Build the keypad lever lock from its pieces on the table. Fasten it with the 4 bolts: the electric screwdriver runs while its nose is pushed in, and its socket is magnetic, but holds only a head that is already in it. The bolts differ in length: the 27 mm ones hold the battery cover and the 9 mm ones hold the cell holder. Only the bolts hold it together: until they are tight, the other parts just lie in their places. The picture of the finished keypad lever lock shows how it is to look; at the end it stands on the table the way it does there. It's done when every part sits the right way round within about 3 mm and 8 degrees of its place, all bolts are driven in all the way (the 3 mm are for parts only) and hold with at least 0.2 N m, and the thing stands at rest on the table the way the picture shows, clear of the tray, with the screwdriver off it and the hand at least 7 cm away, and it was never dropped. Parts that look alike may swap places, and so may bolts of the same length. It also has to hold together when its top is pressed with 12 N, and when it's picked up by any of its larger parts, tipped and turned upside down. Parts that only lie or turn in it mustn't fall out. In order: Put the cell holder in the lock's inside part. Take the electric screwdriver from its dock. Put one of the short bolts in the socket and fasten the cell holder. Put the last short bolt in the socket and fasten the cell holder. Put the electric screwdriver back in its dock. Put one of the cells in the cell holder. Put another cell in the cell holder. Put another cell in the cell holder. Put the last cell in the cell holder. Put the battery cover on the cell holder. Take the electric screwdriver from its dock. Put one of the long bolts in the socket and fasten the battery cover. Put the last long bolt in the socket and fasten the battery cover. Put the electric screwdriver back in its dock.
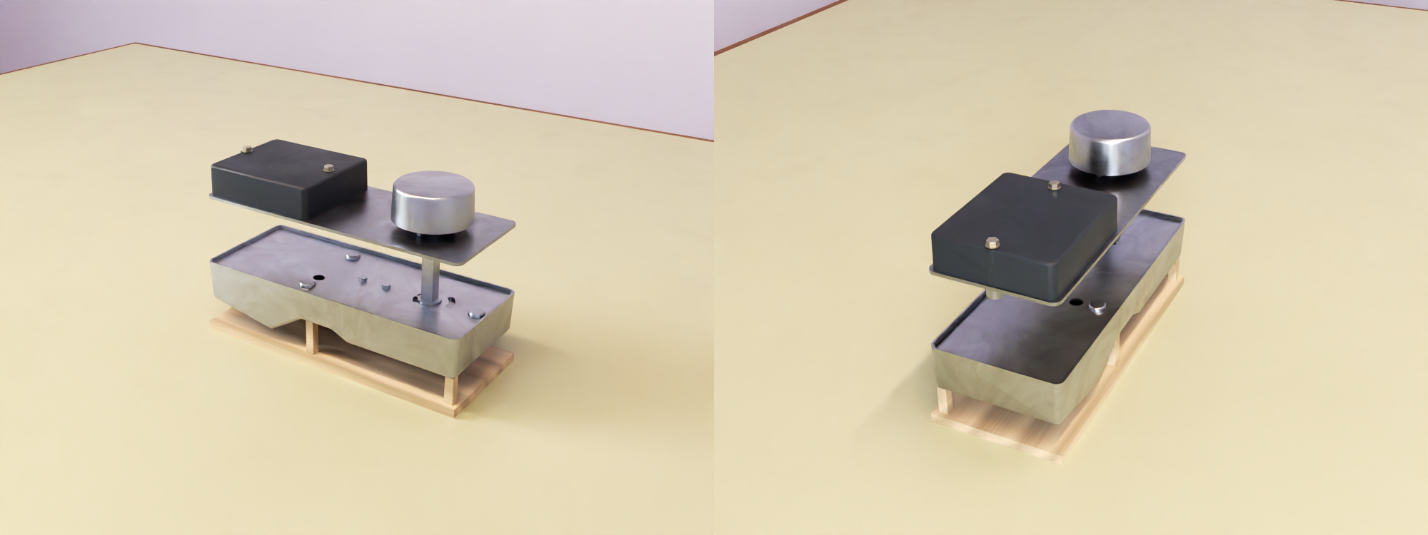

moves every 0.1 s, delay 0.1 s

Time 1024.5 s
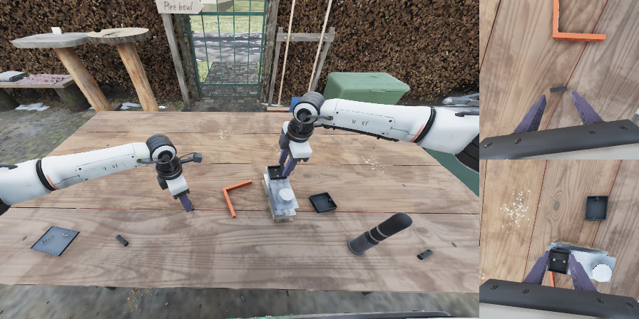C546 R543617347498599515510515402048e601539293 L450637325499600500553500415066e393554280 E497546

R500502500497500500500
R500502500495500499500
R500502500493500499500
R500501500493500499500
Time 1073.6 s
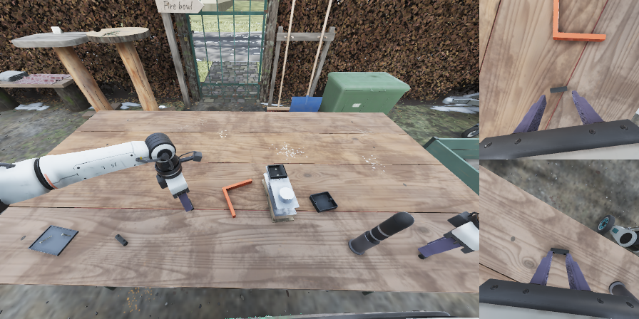C546 R647641285501600501406501466034e638535222 L450636325499600500553500415066e393554280 E497546

hold
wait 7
R501501500
R500502500
R499503499
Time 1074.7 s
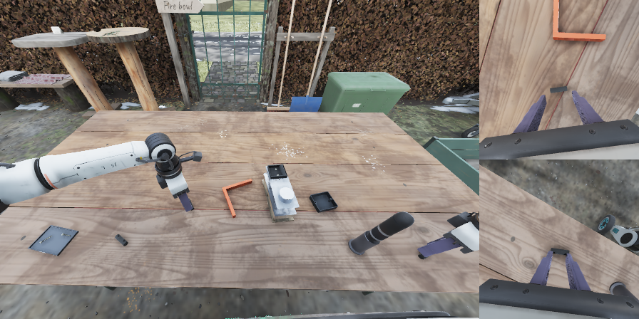C546 R647642285501600501406501466034e638535222 L450636325499600500553500415066e393554280 E497546

R499503499
R500503500
R500503500
R500504500
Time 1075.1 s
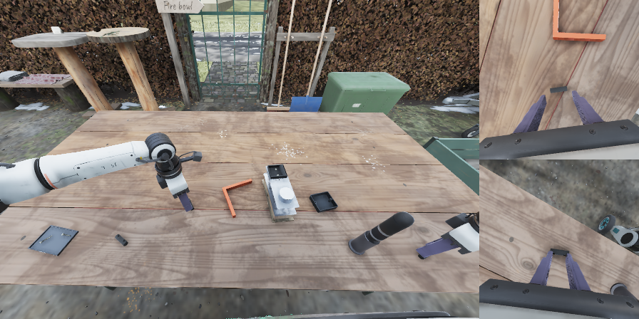C546 R647643285501600501406501466034e638535223 L450636325499600500553500415066e393554280 E497546

R500500500
hold
hold
hold
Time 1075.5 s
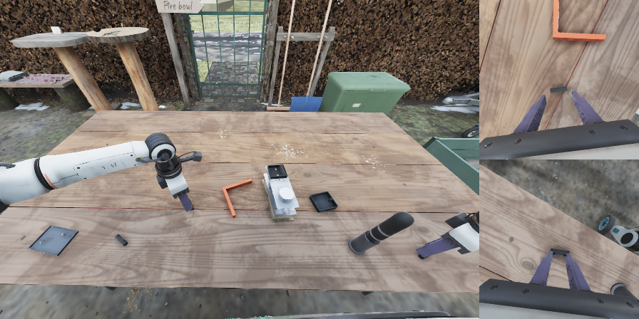C546 R647643285501600501406501466034e638535223 L450636325499600500553500415066e393554280 E497546

hold
hold
hold
hold
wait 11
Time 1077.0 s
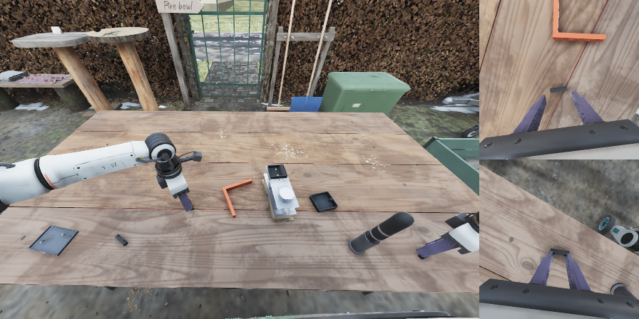C546 R647643285501600501406501466034e638535223 L450636325499600500553500415066e393554280 E497546

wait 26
R500501499
hold
R501502499
R501502497
R502502495
